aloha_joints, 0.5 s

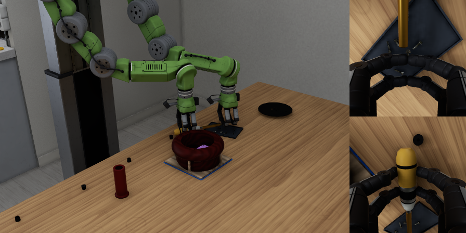R joints -45 20 3 64 33 -105 -71, 406 133 40, 0 0 -100, -87 50 0, 22, tips 19 -20 145, 18 18 145, -18 19 145, -18 -19 145. L joints 13 10 9 69 34 -106 -9, 491 295 27, 0 0 -100, -87 50 0, 0, tips 18 6 130, 18 -6 130, -18 -6 130, -18 6 130. Torso joints 814. Base. Camera 1526 -1045 883, -64 64 -43, 72 69 -4
[0.229, 0.167, 0.159, 1.207, 0.586, -1.856, -0.163, 0.00, 0.018, 0.006, 0.130, 0.018, -0.006, 0.130, -0.018, -0.006, 0.130, -0.018, 0.006, 0.130, -0.791, 0.351, 0.060, 1.113, 0.583, -1.833, -1.247, 0.18, 0.019, -0.020, 0.145, 0.018, 0.018, 0.145, -0.018, 0.019, 0.145, -0.018, -0.019, 0.145, 0.814, 0.000, 0.000, 0.000]

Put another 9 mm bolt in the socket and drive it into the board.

[0.214, 0.166, 0.165, 1.209, 0.590, -1.864, -0.144, 0.00, 0.018, 0.001, 0.127, 0.018, 0.008, 0.118, -0.018, 0.006, 0.123, -0.018, -0.006, 0.123, -0.791, 0.348, 0.062, 1.116, 0.584, -1.835, -1.246, 0.06, 0.019, 0.007, 0.133, 0.019, -0.021, 0.121, -0.017, -0.022, 0.120, -0.017, 0.022, 0.120, 0.814, 0.000, 0.000, 0.000]
